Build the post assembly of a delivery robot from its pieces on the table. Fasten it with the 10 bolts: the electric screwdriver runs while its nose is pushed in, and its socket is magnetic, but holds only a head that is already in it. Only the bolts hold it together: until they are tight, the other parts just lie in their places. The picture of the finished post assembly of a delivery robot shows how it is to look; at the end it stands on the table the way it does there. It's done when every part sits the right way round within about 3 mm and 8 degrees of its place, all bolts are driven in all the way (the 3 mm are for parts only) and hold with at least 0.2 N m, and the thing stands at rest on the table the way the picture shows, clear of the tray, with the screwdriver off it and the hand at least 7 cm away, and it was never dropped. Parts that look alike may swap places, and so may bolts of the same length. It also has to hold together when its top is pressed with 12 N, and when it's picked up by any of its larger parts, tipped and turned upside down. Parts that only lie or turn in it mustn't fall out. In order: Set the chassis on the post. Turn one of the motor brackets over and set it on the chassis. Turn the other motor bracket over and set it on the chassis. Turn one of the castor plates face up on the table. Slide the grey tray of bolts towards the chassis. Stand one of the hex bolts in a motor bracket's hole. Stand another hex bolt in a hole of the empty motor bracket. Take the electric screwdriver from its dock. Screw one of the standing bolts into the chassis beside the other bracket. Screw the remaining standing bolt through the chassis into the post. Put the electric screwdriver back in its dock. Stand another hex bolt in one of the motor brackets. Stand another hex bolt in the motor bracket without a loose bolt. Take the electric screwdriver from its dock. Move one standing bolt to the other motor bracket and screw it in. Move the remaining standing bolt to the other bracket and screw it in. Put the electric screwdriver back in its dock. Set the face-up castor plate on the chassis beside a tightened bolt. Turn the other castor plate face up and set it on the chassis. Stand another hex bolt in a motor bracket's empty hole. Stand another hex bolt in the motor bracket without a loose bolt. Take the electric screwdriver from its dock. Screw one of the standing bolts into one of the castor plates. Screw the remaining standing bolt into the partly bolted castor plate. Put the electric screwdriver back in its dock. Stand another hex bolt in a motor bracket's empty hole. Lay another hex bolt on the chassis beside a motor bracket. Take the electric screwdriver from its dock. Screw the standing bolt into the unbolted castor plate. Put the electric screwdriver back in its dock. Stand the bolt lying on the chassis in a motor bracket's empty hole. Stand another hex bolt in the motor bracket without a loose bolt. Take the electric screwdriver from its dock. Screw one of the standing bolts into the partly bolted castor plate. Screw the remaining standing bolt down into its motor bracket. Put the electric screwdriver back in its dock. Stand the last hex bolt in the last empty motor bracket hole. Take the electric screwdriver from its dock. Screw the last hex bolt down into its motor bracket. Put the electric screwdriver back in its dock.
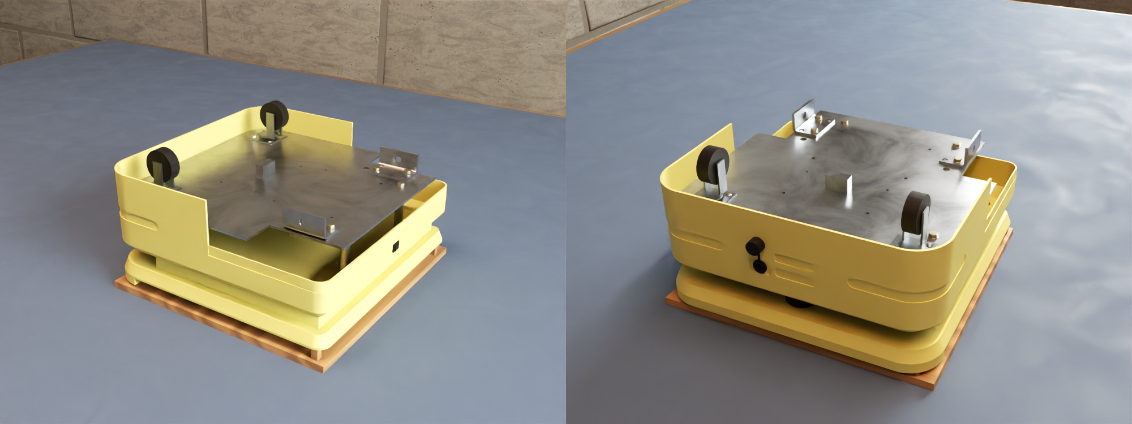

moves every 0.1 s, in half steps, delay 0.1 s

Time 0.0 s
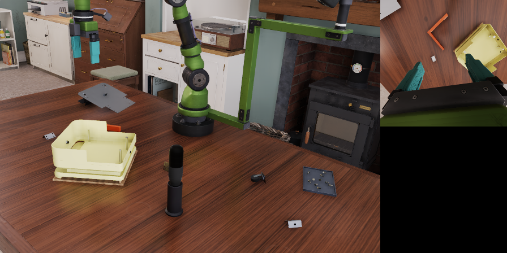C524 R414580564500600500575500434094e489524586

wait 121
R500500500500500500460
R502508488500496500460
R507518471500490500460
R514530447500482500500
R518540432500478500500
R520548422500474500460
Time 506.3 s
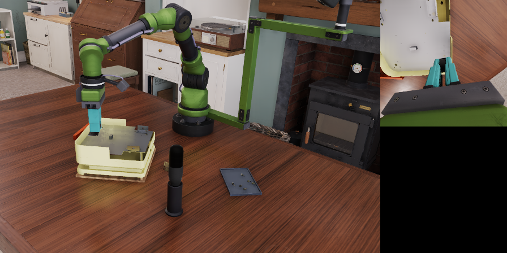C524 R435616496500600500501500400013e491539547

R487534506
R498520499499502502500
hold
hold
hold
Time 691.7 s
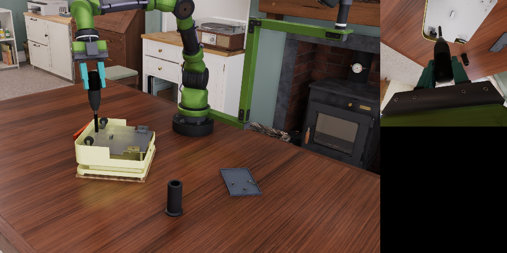C524 R433586503518592466590499543037e492531559

R478526485
R495520496
hold
R499500502
hold
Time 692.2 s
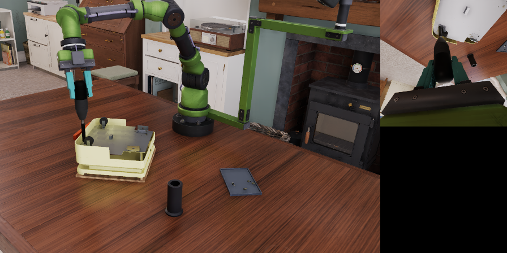C524 R427591498518592466590499543037e487536553

hold
Re487488527
hold
hold
hold
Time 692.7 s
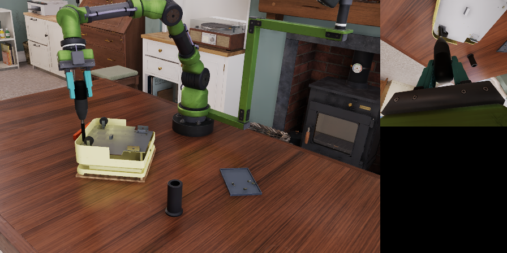C524 R427591499517592466590499543037e485535557

hold
hold
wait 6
R501500498
R501502498
R501504498
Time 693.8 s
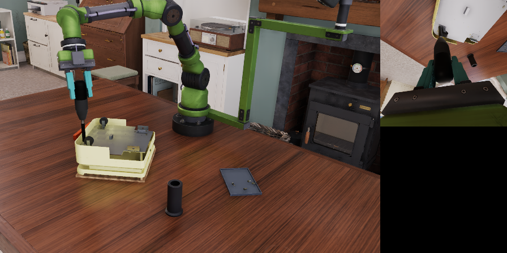C524 R427591498518592466590499543037e485535556

R500506500
R499508502
R499506504
R497504503
R497504503
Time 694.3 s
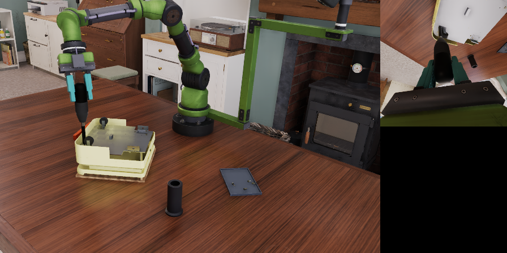C524 R427593499518592466590499543037e485535556

R499506502
R499506502
R500498500500500500500
hold
hold
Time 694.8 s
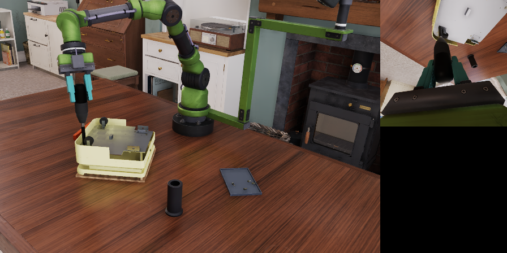C524 R427594499518592465590499543037e485535556

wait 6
R503500497
R505500493
R505500493
hold
R497500501
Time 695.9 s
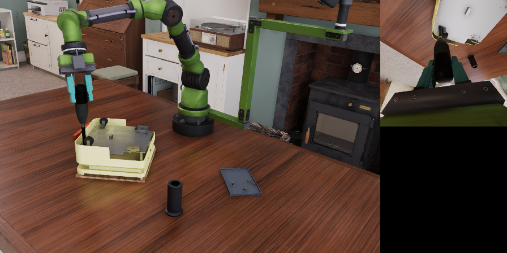C524 R427594498517592466590499543037e485535556

R492500503
R493500506
R499500504
R502500501
R503500497
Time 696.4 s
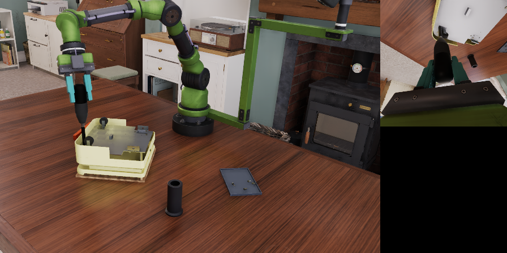C524 R427594499518592465590499543037e484536556

hold
hold
hold
hold
Re481494527
hold
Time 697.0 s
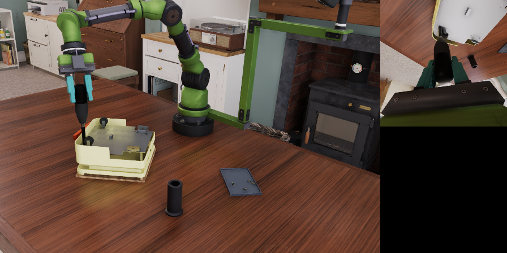C524 R427594498518592466590499543037e485535556

hold
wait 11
R500504500
R500508500
hold
R501508498
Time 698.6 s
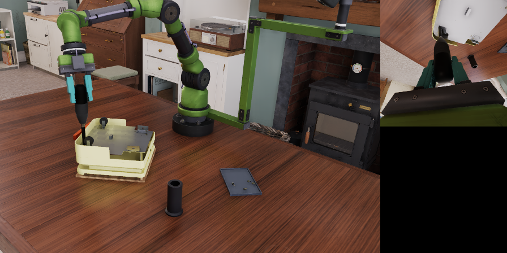C524 R427594498518592465590499543037e483534560

hold
R501508498
R500510500
hold
hold
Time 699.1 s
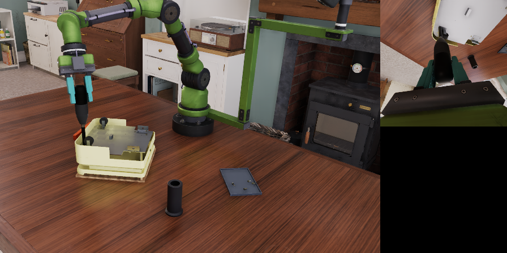C524 R427595498518592466590499543037e483534560

R501508498
hold
R501510498
hold
hold
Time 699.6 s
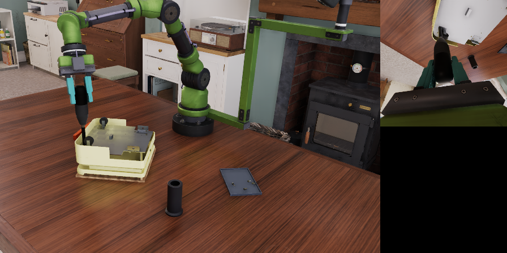C524 R427595498518592466590499543037e483534560

hold
R500510500
hold
hold
R501510498
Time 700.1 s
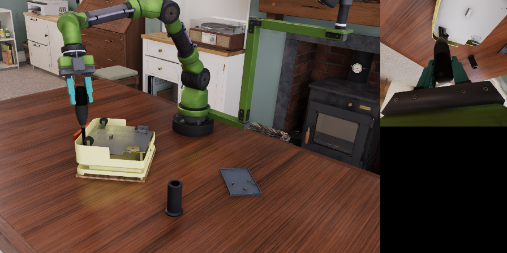C524 R427595498518592465590499543037e483534560

hold
hold
hold
hold
hold
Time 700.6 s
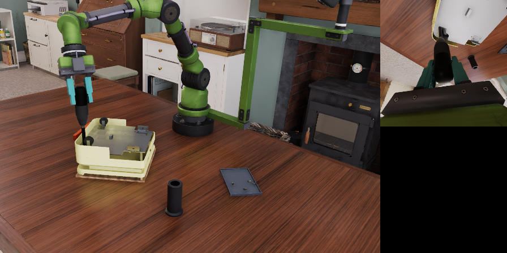C524 R427596498518592466590499543037e483535559

R500510500
hold
hold
R501510498
hold
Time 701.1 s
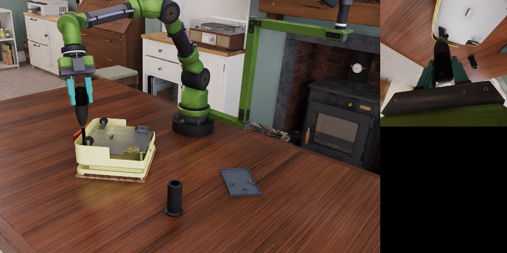C524 R427596498518592465590499543037e482534560

hold
hold
hold
hold
R498510499
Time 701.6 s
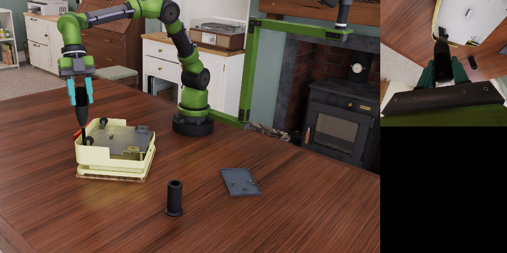C524 R427596498518592466590499544037e482535559

hold
hold
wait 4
R501508498
R501498498
R501486498
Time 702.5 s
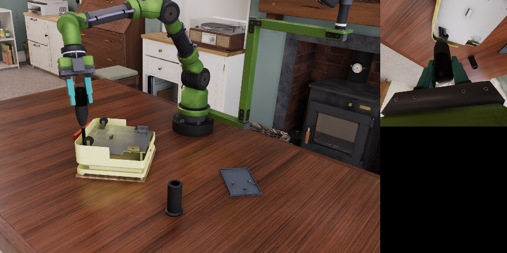C524 R427596498518592466590499543037e482535559

R500476500
R500466500
R500468500
R498480499
R500490500
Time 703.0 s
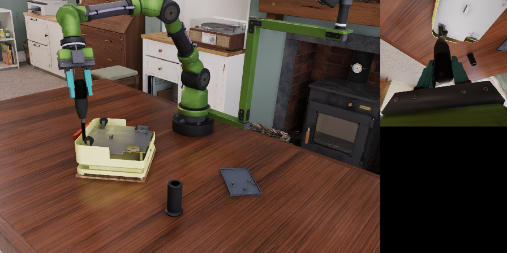C524 R427590498518592465590499543037e482534560

hold
hold
hold
Re491498512
hold
R497496501
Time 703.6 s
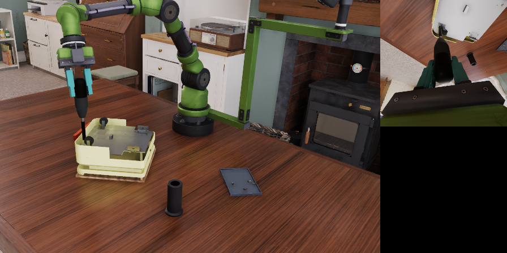C524 R427589498518592465590499543037e482534561

hold
hold
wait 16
R505492498
R514476492
R529462481500498500500
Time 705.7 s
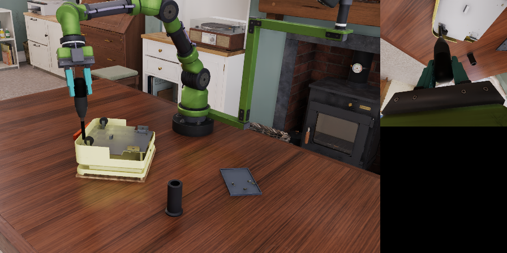C524 R427589498518592465590499543037e481534562

R555462463500496500500
R573470451500494500500
R581478446500494500500
R584484445500496500500
R586488445500496500500
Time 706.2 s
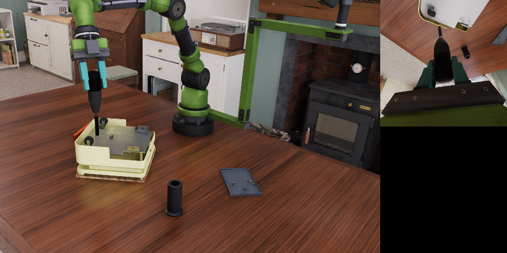C524 R442581488519592466589499546037e488532561

R584492445500494500500
R584496445500494500500
R584498443500496500500
R586498443500496500500
R584500445500494500500
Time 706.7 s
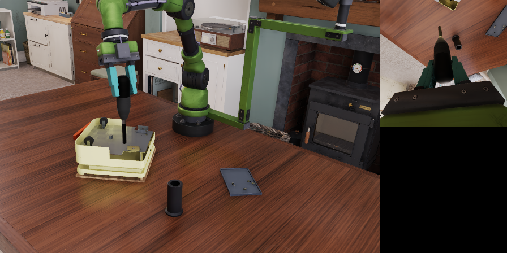C524 R464579473520592467587499550037e495531557

R584504445
R584510445500496500500
R584512445500494500500
R580518448500494500500
R574532454500496500500
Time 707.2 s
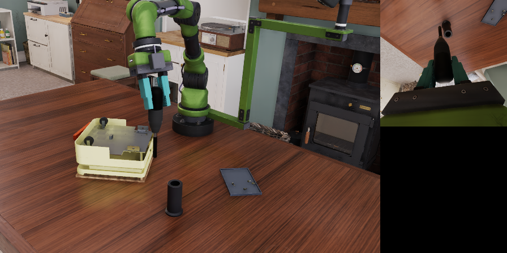C524 R486582458521593469584499554037e500535549

R555550463498496499500
R529572481
R508584495500500500500
R499582502
R497568503
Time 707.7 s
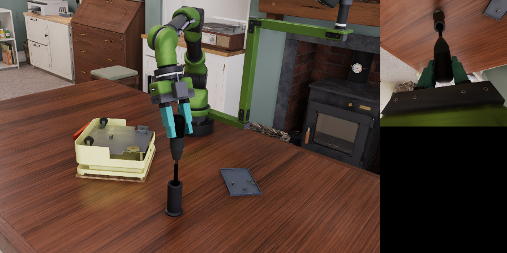C524 R499597450522592469583499556037e503539544

R497550501
R499532502
R499514502
hold
hold
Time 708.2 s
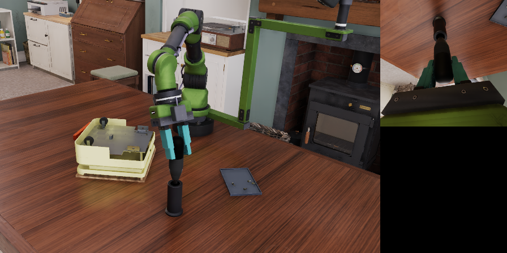C524 R498610450522593469583499556037e503540542

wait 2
R500500500
R500504500
R500506500
R500506500
R500506500
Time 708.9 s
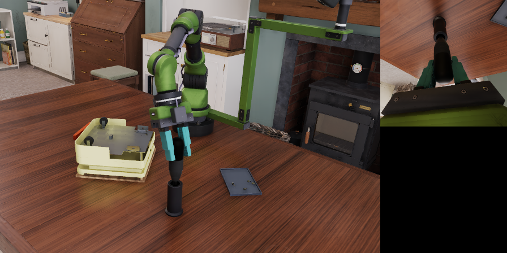C524 R498611450522592469583500556037e503540542

R500506500
R500508500
R499508502
R499508502
R498506499
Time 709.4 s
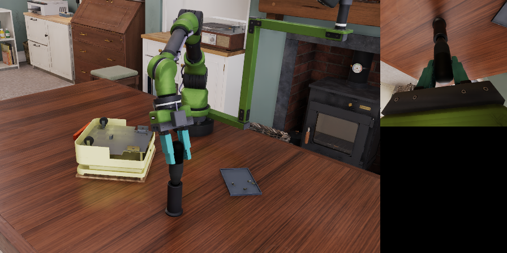C524 R498613450522592469583499556037e503541542

R500506500
R500506500
R500504500
R500504500
R500504500
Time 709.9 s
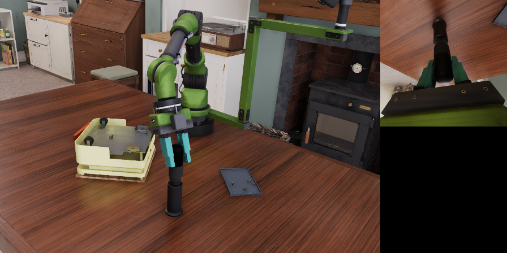C524 R498615450522593469583499556037e502541541

R500506500
R500504500
R500498500
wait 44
R500500500500500500523
hold
hold
hold
hold
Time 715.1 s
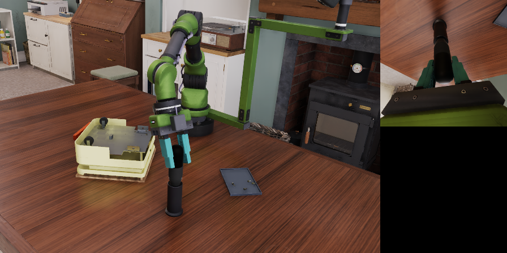C524 R498615450522593469583499556045e502541541

hold
R500496500
R500474500
R500448500
R500426500
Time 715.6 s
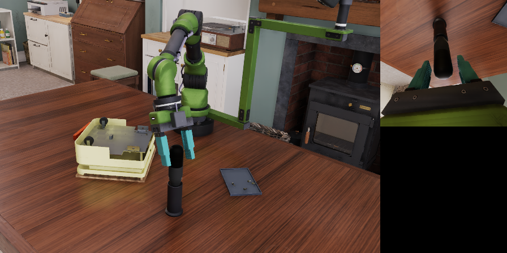C524 R498612450522593469583500556060e502541542

R503422503499496502500
R517442511498486510500
R533468519497478518460
R546486526498472521460
R550494530498470521460
